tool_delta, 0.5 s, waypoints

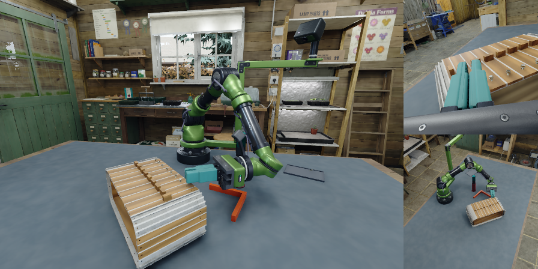R -27 212 408, -96 0 -28, -28 0 96, 6. Camera 366, 0 26 97, 100 0 0

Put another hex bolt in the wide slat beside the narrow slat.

R496500499500503503494
